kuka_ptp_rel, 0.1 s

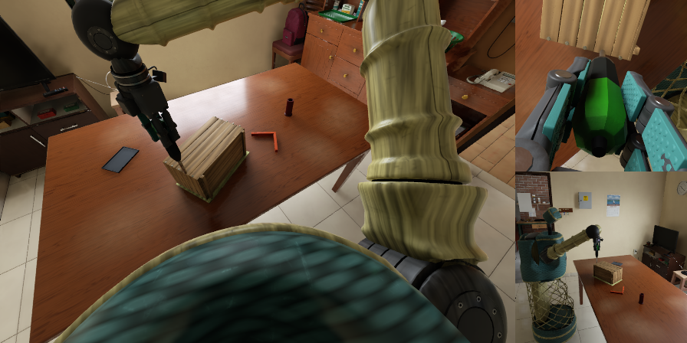R joints 123 19 78 113 -62 -78 137, 546 119 340, 1 1 -100, -75 -66 -2, 31. Torso joints 597. Base. Head -17 54. Camera 120 -21 676, 56 -17 -81, -28 -96 0

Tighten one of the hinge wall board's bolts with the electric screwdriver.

PTP_REL {A1 0.14, A2 -0.03, A3 0.07, A4 -0.11, A5 0.18, A6 -0.10, A7 -0.07}
GRIP(21.6)
